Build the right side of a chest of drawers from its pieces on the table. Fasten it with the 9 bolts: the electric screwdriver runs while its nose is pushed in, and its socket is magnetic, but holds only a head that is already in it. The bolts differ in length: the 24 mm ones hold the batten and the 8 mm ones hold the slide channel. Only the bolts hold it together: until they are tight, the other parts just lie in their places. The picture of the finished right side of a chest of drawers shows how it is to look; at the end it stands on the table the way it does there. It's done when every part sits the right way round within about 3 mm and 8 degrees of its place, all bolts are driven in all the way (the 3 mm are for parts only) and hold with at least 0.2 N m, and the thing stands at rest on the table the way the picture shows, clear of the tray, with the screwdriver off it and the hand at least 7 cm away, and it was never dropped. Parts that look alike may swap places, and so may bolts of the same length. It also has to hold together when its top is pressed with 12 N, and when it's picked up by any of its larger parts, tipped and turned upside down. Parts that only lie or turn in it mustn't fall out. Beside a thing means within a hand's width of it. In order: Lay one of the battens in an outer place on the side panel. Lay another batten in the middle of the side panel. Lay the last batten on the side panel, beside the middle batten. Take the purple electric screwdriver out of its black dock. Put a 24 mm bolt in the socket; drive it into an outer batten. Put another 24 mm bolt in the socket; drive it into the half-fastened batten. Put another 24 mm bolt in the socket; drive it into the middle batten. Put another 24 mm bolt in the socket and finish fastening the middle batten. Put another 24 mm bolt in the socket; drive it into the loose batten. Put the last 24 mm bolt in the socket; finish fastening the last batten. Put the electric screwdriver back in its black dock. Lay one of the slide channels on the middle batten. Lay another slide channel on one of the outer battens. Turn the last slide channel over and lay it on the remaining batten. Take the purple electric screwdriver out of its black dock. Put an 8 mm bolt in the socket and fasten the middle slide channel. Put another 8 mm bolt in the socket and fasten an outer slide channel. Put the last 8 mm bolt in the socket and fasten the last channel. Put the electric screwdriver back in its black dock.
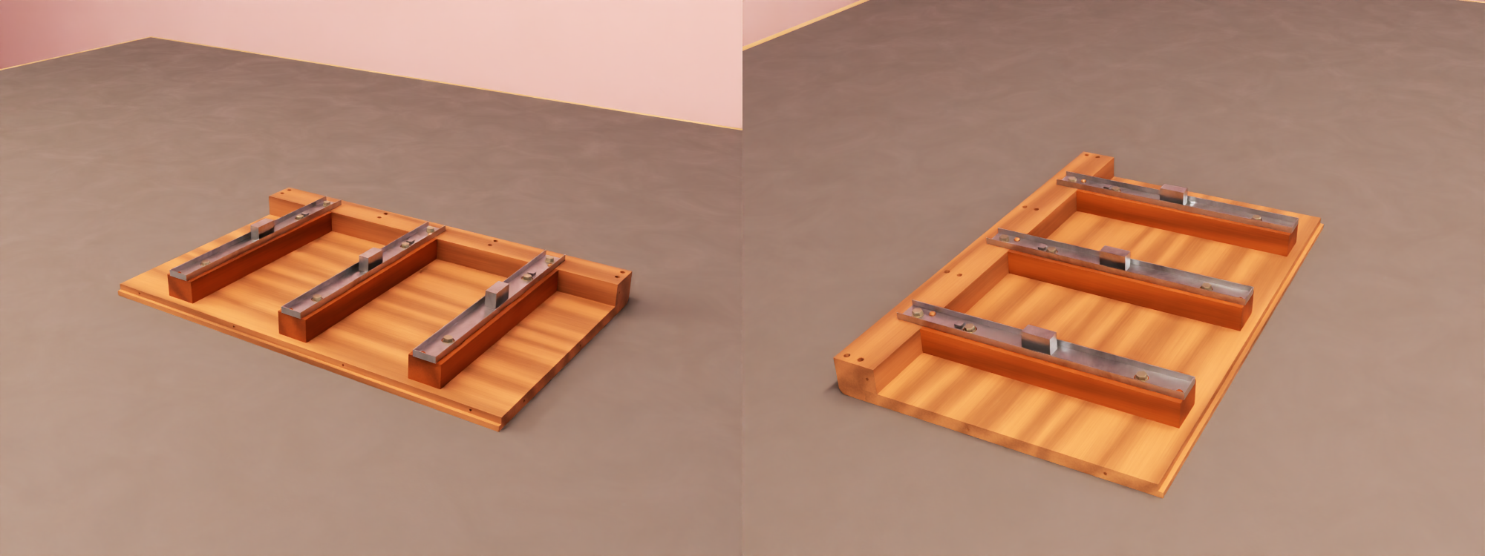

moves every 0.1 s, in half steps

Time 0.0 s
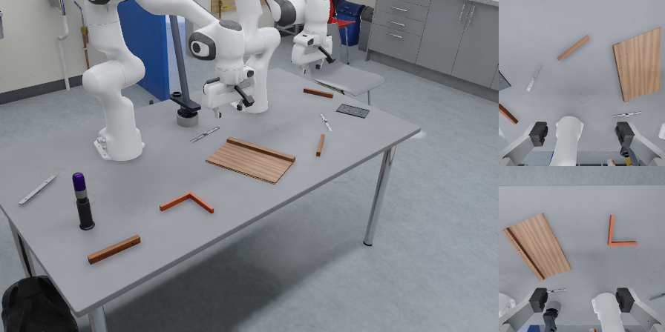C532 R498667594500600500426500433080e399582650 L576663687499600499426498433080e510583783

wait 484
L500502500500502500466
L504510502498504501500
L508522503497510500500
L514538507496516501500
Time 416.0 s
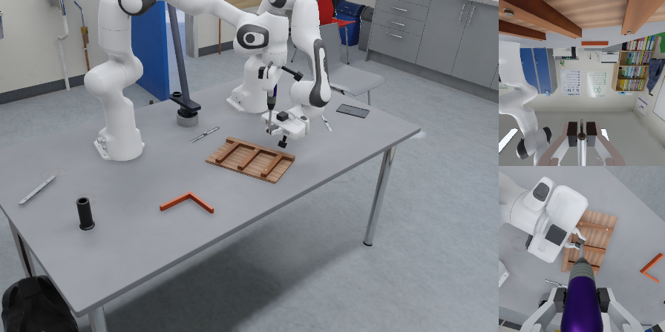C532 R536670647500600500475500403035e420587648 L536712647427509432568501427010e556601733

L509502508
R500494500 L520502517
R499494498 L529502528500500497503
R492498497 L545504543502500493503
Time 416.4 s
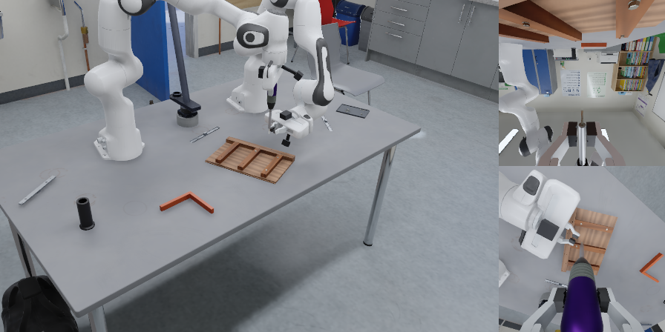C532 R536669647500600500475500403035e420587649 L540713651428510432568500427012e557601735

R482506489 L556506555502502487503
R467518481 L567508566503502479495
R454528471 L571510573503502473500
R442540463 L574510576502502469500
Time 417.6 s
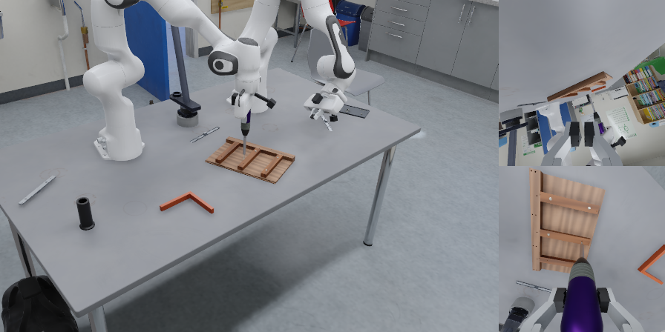C532 R512691632500600499475499403035e410584651 L588720699446560441551468420006e554590755

L583514584511508467500
L585514583511510467500
L585512583512510468500
L585512583514512470500
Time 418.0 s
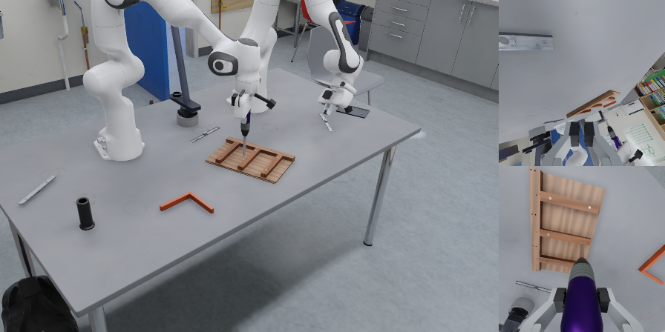C532 R512691633500600499475499403035e410584651 L605723717457575450538465414006e556590758

L585510583514512470500
L583510584515512471500
L582512585515514471500
L580514584516516473500
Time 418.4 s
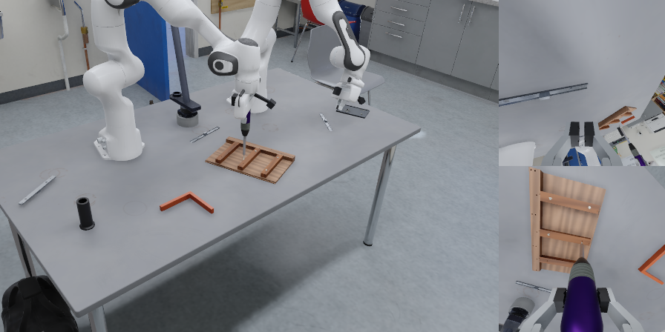C532 R512691633500600499475499403035e410584651 L622725734469587461522467408006e559591761

L579512582516516473500
L576510582517516474500
L572510580517516477500
L573512582517518477500
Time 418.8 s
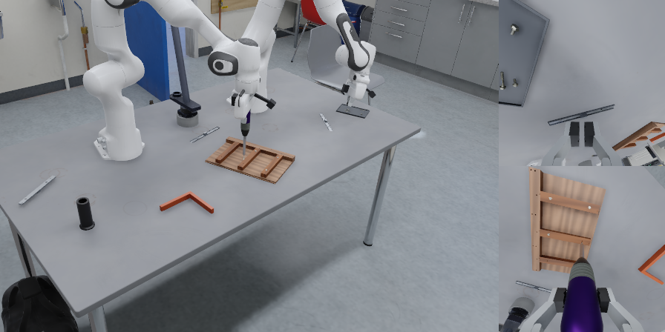C532 R512691633500600499475499403035e410584651 L637727751481595475506476403006e564593761

L577514587519520476500
L578516584520522477500
L578516581519522479500
L570520572518520481500
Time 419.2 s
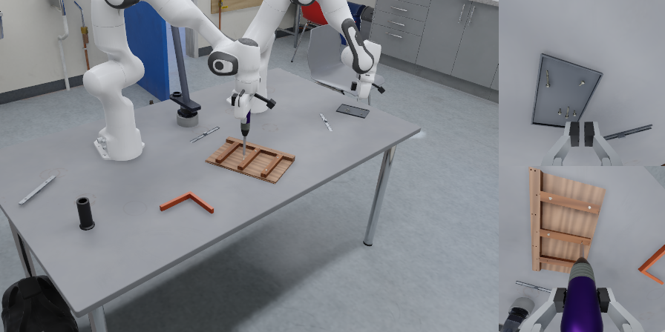C532 R512691633500600499475499403035e410584651 L651730766491599488489487401006e571598761

L559528560515516484500
L542532540512512487500
L530532529508508491500
L516526513
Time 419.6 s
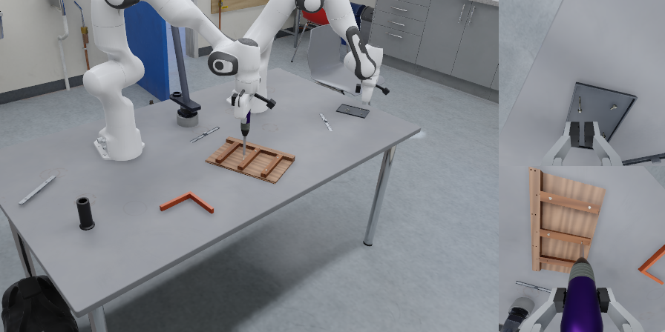C532 R512691633500600499475499403035e410584651 L661735776499600497479497402006e578604761

L507522505
L501512502502500499500
hold
hold
hold
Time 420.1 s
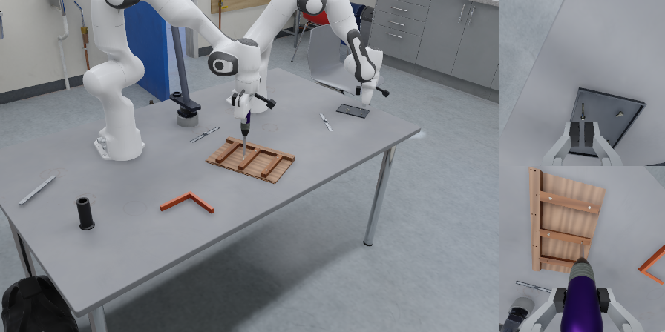C532 R512691633500600499475499403035e410584651 L662738777499600498479498402006e580607760

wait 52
R500502500
R499504498
R499508498
R499508498
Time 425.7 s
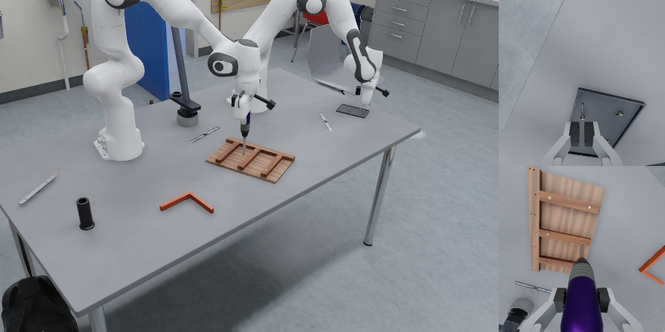C532 R512692633500600499475499403035e410584650 L662738777499600498479498402006e580607760

R500512500
R500510500
R500508500
R500504500
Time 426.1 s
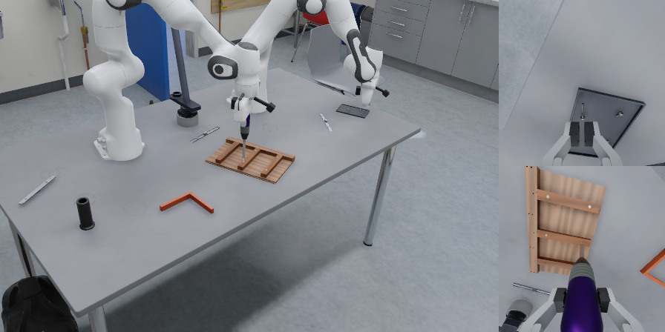C532 R512695632500600499475499403035e412584649 L662738777499600498479498402006e580607760

R500504500
R500504500
R500502500
R500500500
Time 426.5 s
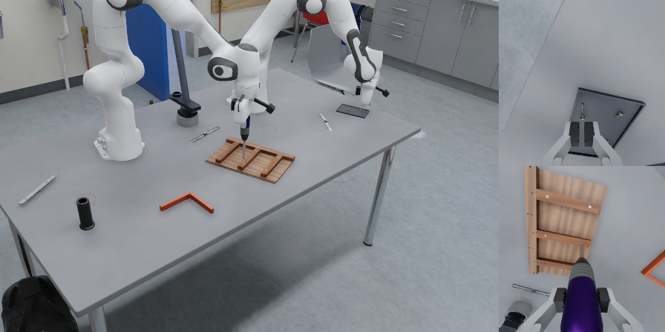C532 R512696632500600499475499403035e412585649 L662738777499600498479498402006e580607760

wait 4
R500500500
R500508500
R500518500
R500522500
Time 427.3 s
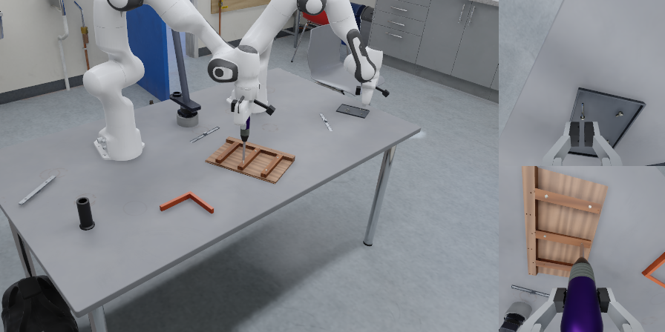C532 R512698632500600499475499403035e414585648 L662738777499600498479498402006e580607760

R500520500
R500516500
R500516500
R500510500500500500500
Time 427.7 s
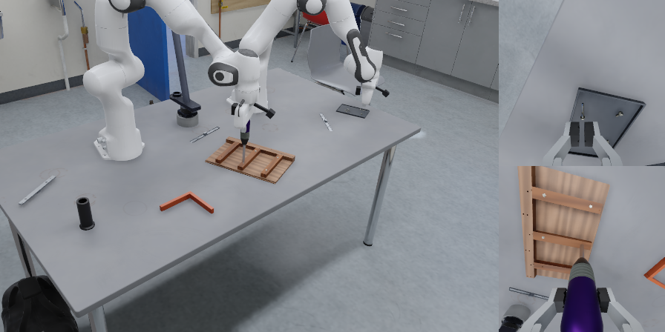C532 R512701632499600499475499403035e415586647 L662738777499600498479498402006e580607760

hold
R497508500
hold
R497510500
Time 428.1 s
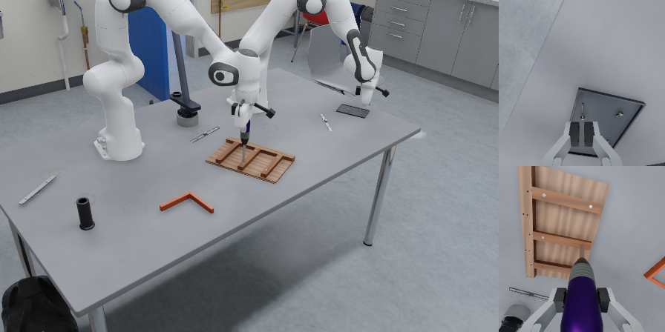C532 R512701632499600499475499403035e415586647 L662738777499600498479498402006e580607760

hold
hold
R497510500
hold
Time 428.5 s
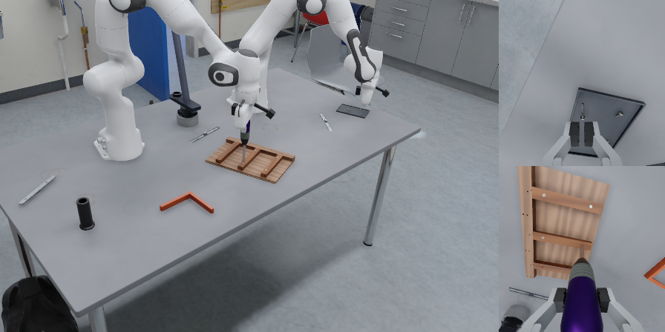C532 R512701632499600499475499403035e415586647 L662738777499600498479498402006e580607760

R497510500
hold
R497510500
R497512500
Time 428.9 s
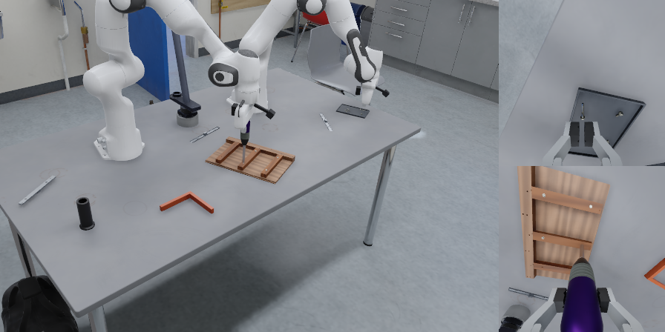C532 R512701632500600499475499403035e415586647 L662738777499600498479498402006e580607760

hold
hold
R497510500
hold
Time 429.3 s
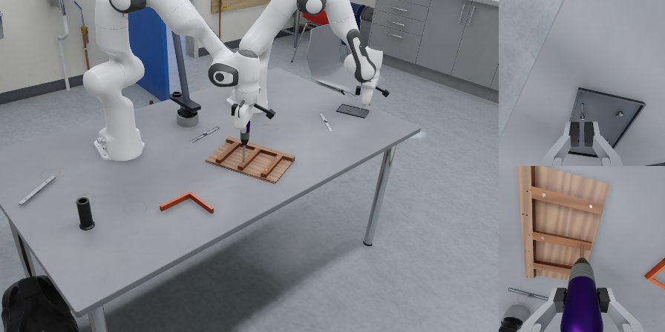C532 R512701632500600499475499403035e416586647 L662738777499600498479498402006e580607760

hold
hold
R498510501
hold
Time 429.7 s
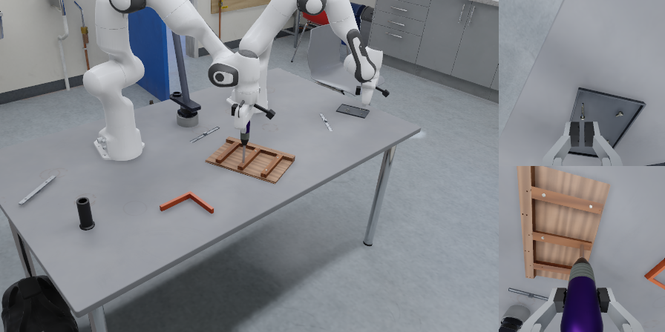C532 R512701632499600499475499403035e416586647 L662738777500600498479498402006e580607760

R497510500
R497510500
hold
R497512500
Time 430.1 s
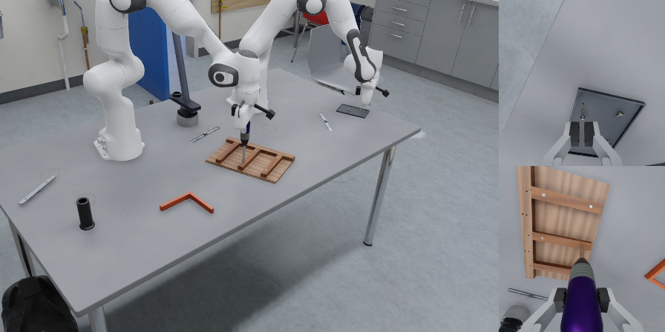C532 R512702632499600499475499403035e416586647 L662738777500600498479498402006e580607760

hold
R497510500
hold
hold
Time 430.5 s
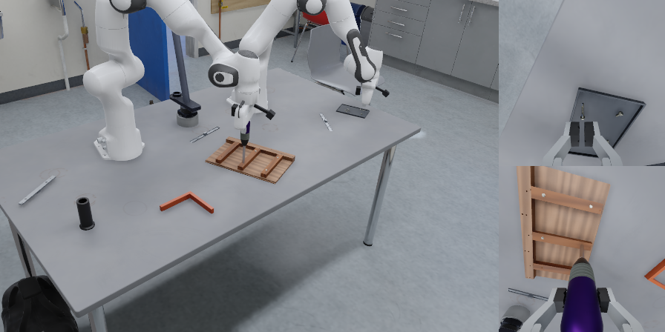C532 R512702632500600499475499403035e416586647 L662738777500600498479498402006e580607760

hold
R497510500
hold
hold
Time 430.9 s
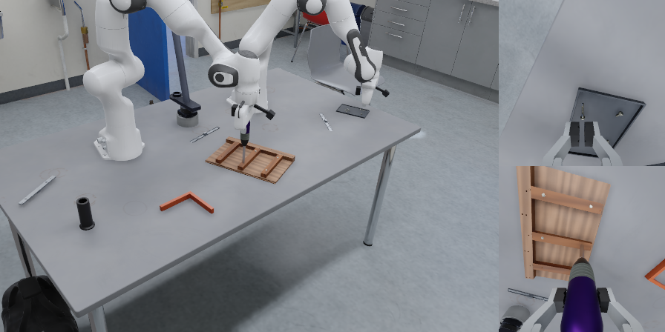C532 R512702632500600499475499403035e416586647 L662738777499600498479498402006e580607760

R497510500
hold
hold
R498510501
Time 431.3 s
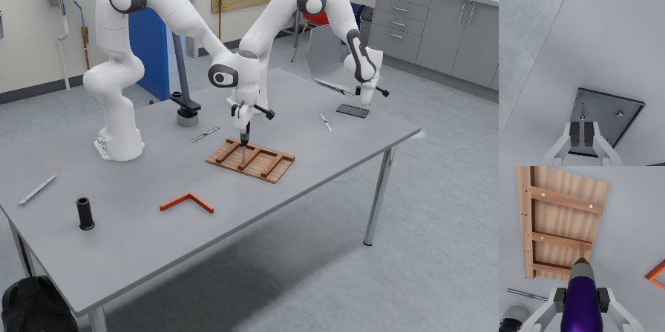C532 R512702632500600499475499403035e416586647 L662738777499600498479498402006e580607760

hold
R497510500
hold
R497510500
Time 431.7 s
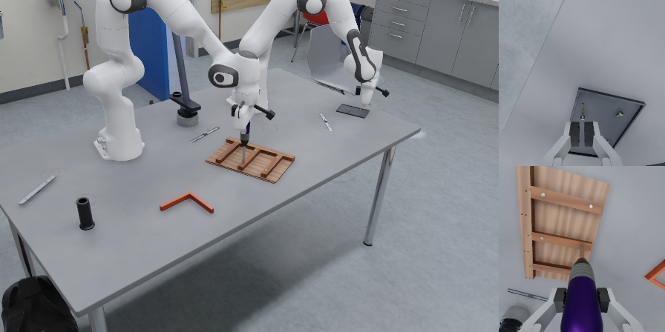C532 R512702632500600499475499403035e416586647 L662738777499600498479498402006e580607760

hold
hold
hold
hold
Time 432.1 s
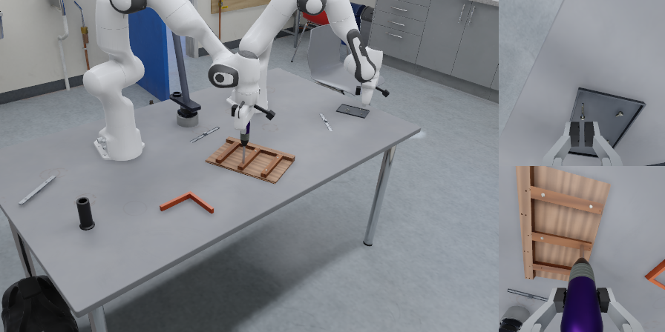C532 R512702632499600499475499403035e416586647 L662738777500600498479498402006e580607760

R497512500
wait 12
R497506500
R497500500
R497498500
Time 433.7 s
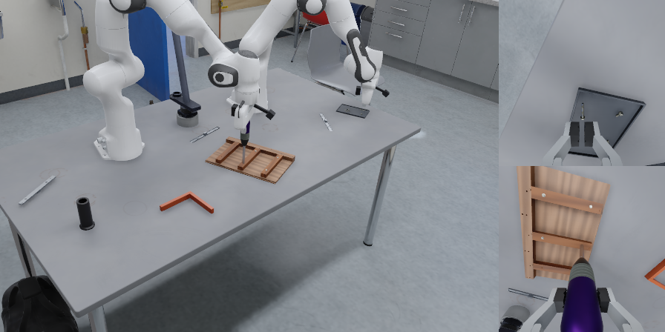C532 R512701632500600499475499403035e416586647 L662738777499600498479498402006e580607760

R498500501
R503500497503500503500
R508502491507500508500
R514502485510500512500
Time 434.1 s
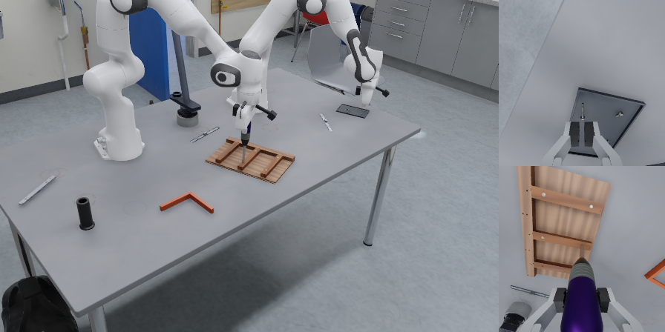C532 R513701631496600503476502403035e417586646 L662738777500600498479498402006e580607760

R517504483512500514500
R520506480513502515500
R520506477516502515500
R522508476516500515500
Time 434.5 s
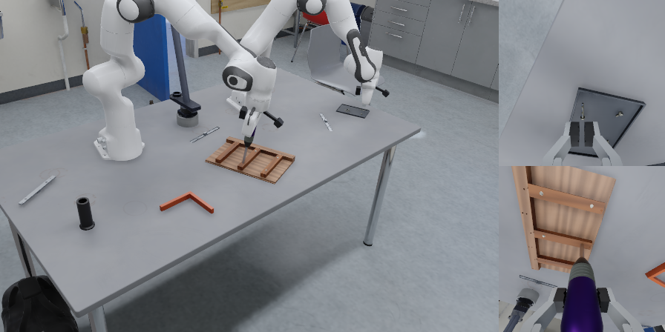C532 R518702627484598514474510404035e424590640 L662738777500600498479498402006e580606760

R521510479515500514500
R520510480513500512500
R517510483511502509500
R512508487507502508500
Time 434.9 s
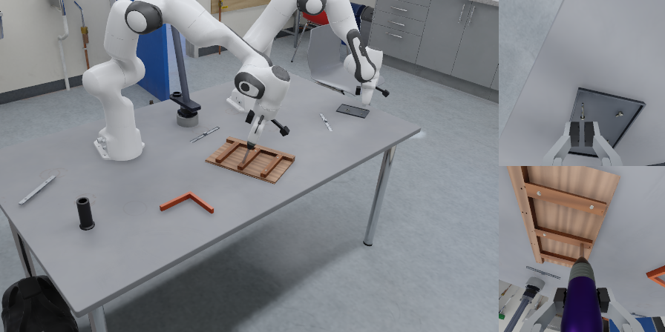C532 R521703623474594523473516405035e432597633 L662738777500600498479498402006e580607760

R509506492504500505500
R506500495
R506492495
R508478491
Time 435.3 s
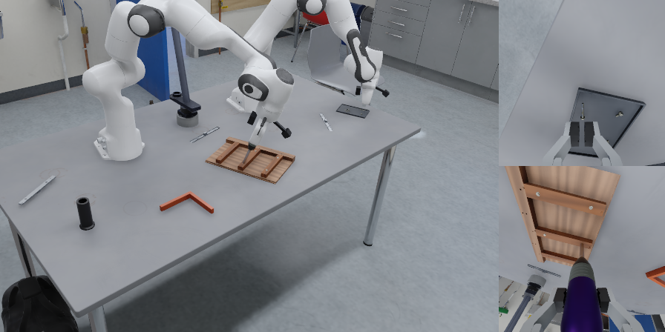C532 R523703622472593525473517405035e434599631 L662738777499600498479498402006e580607760

R511462488
R512460490
R509468492
R506480495
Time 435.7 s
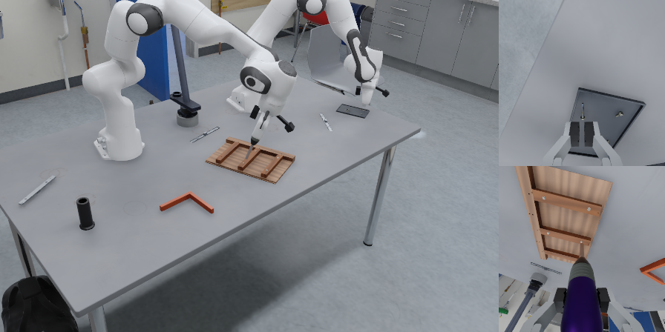C532 R525696620472593525473517405035e433598632 L662738777499600498479498402006e580607760

hold
hold
hold
Re502498509
hold
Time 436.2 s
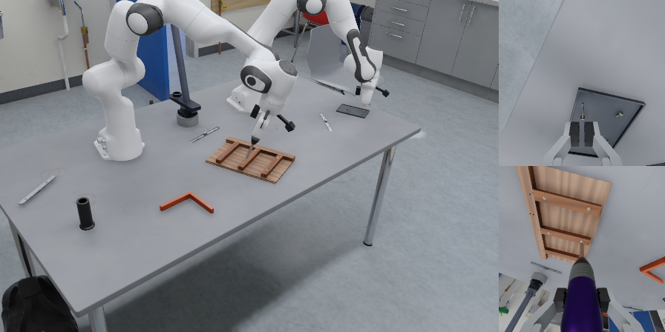C532 R525696620472593525473517405035e434598633 L662738777499600498479498402006e580607760

hold
hold
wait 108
L500500500500500500505
L499500498500496500500
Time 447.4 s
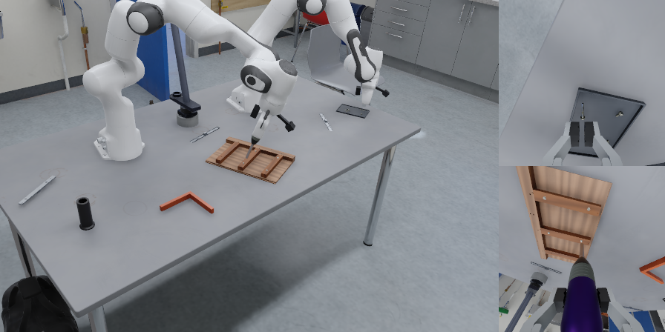C532 R525696620472593525473517405035e434598633 L662738777499600498479498402009e580607760

L497500500500492500500
L494502500500484500500
L492504499500476500500
L487506498500470500500
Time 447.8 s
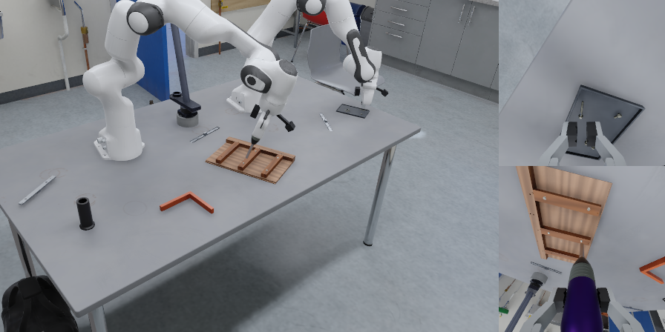C532 R525696620472593525473517405035e434598633 L660739777500600498493498400011e580606760

L487506498500468500500
L489504499500468500500
L487504500500466500500
L487506500500468500500
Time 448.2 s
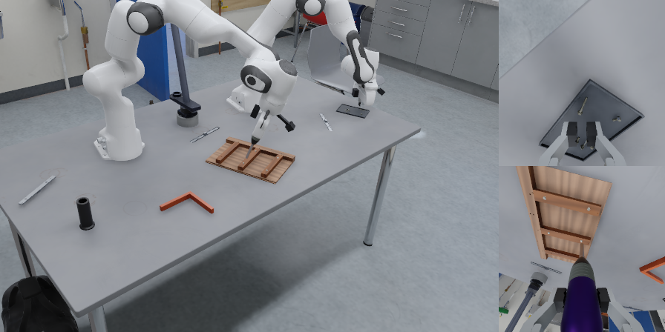C532 R525696620472593525473517405035e434598633 L657740777500600498517498402011e579606758

L489510499500472500500
L492512499500480500500
L494514500500488500500
L499516498
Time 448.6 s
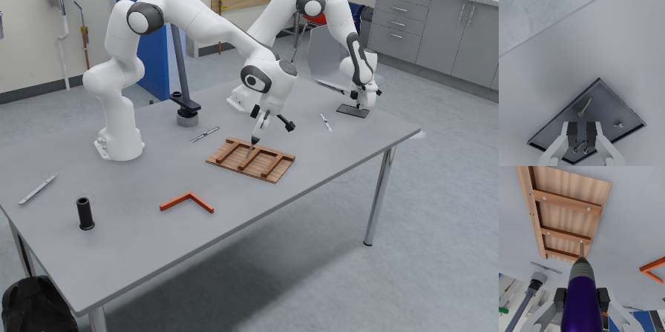C532 R525696620472593525473517405035e434598633 L656742777501600498530498405011e580607756

L500516500
L500512500
L500506500500500500497
L500504500500500500497
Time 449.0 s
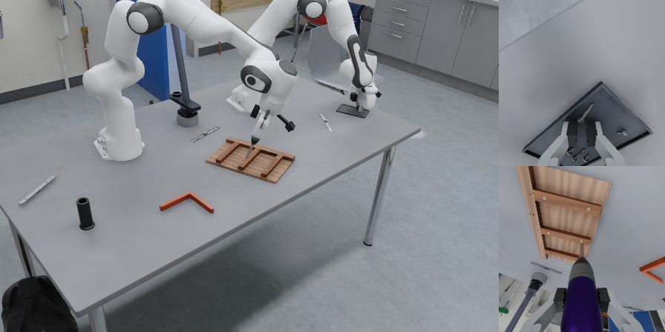C532 R525696620472593525473517405035e434598633 L656745777501600498530498405008e581609756

hold
L500500500500500500497
hold
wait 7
Le502498514
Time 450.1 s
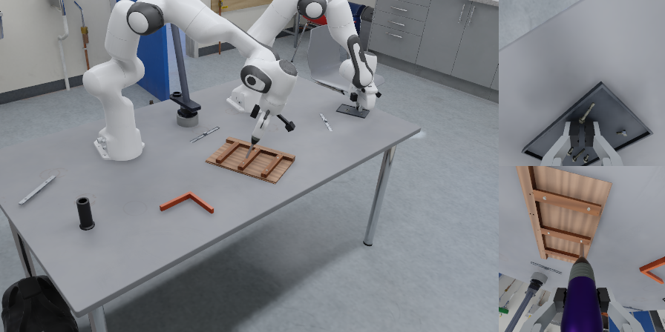C532 R525696620472593525473517405035e434598633 L656745777501600498530498405006e581609756

hold
hold
hold
hold
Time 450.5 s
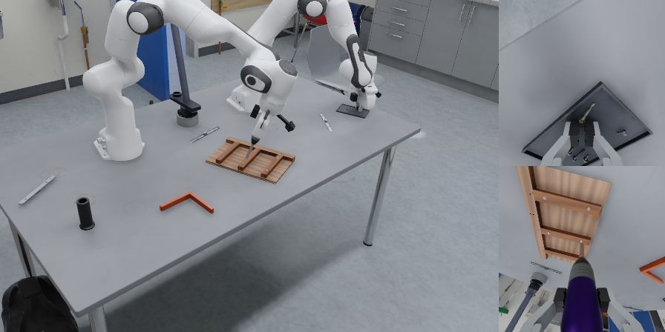C532 R525696620472593525473517405035e434598633 L656745777501600498530498405006e582609758

L500496500
L500490500
L495488494
L490492488
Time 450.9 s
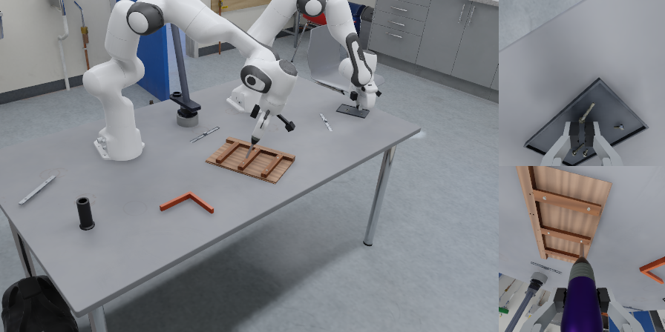C532 R525696620472593525473517405035e434598633 L655743776501600498530498405006e581607758

L491502487
L495508491
L496510495
L499508498
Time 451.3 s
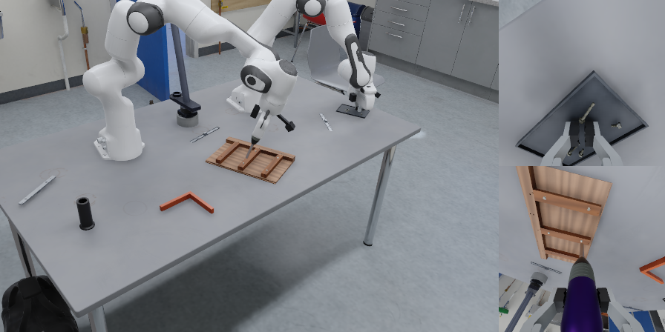C532 R525696620472593525473517405035e434598633 L654744774501600498530498405006e580607757

hold
L500502500498500501505
hold
L500500500500500500500
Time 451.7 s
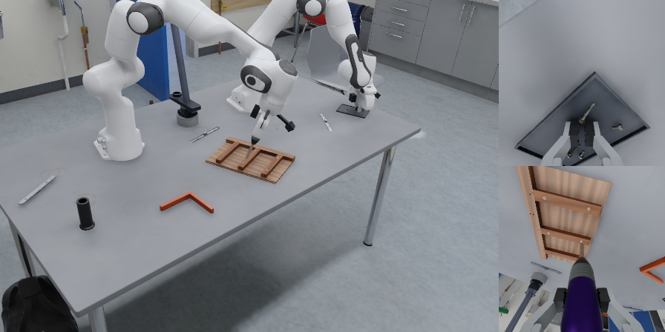C532 R525696620472593525473517405035e434598633 L654745774500600497530497405006e581608757

hold
hold
hold
hold
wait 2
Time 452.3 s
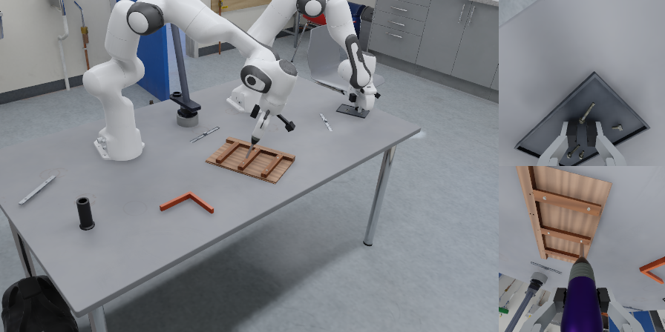C532 R525696620472593525473517405035e434598633 L654745774501600498530498405011e581608757

L500494500
L500490500500502500500
L503482500500508500503
L506480500500514500500
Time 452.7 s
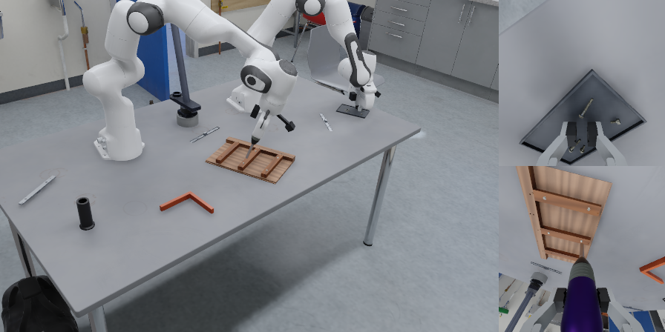C532 R525696620472593525473517405035e434598633 L654742774500600498526498404014e580607757

L511480501500524500500
L513488500500532500496
L514492498500536500500
L516490500500538500500
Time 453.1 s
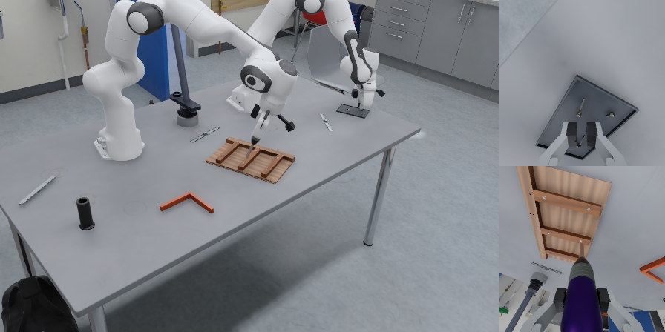C532 R525696620472593525473517405035e434598633 L657740774500600498503498400010e579605759

L514490501500538500500
L513492500500534500500
L510494499500526500500
L507496502500518500500
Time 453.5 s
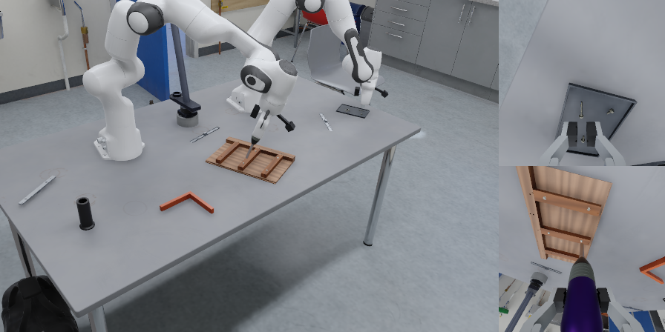C532 R525696620472593525473517405035e434598633 L660738774499600498480498402010e579605761

L503498500
hold
hold
hold
Le500496516
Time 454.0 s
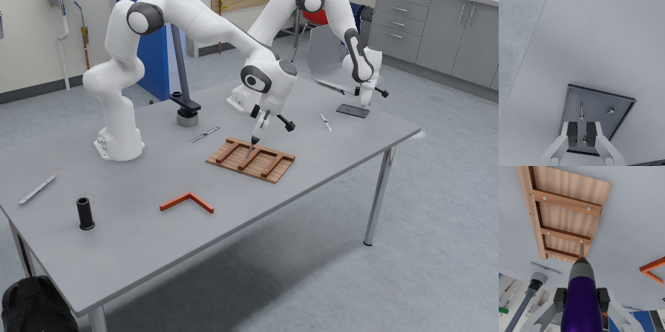C532 R525696620472593525473517405035e434598633 L660738774499600498478498402010e579605761

hold
hold
hold
R500498500
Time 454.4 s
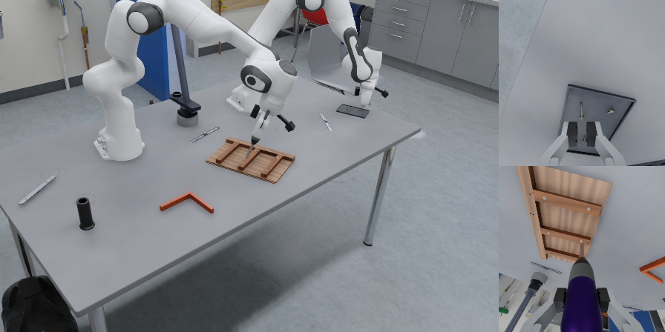C532 R525696620472593525473517405035e434598633 L660738774499600498478498402010e579605763

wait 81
L500502500
L502508499
L502516499500498497500
L500520500
